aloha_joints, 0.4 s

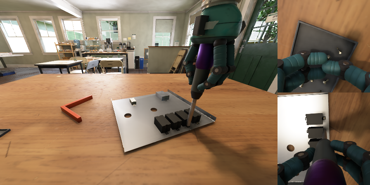R joints 97 64 -66 118 -88 92 55, 436 -153 154, 2 -1 -100, -94 -35 -2, 20, tips 0 -19 145, 12 18 146, -12 18 147. L joints 65 105 -74 120 -95 54 -124, 369 432 24, 6 0 -100, -94 -34 -6, 0, tips 0 6 128, 12 -4 130, -12 -4 130. Torso joints 425. Base. Head 0 24. Camera 194 0 232, 91 0 -41, 0 -100 0
[1.141, 1.831, -1.291, 2.098, -1.667, 0.934, -2.158, 0.00, 0.000, 0.006, 0.128, 0.012, -0.004, 0.130, -0.012, -0.004, 0.130, 1.688, 1.121, -1.144, 2.062, -1.544, 1.598, 0.959, 0.16, 0.000, -0.019, 0.145, 0.012, 0.018, 0.146, -0.012, 0.018, 0.147, 0.425, 0.000, 0.000, 0.000, 0.000, 0.420]

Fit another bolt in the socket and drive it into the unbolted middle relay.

[1.175, 1.774, -1.255, 2.028, -1.470, 0.990, -2.175, 0.00, 0.000, 0.005, 0.127, 0.012, -0.003, 0.129, -0.012, -0.003, 0.129, 1.675, 1.120, -1.150, 2.065, -1.557, 1.589, 0.959, 0.04, 0.000, 0.013, 0.128, 0.012, -0.006, 0.136, -0.012, -0.009, 0.135, 0.424, 0.000, 0.000, 0.000, 0.000, 0.422]
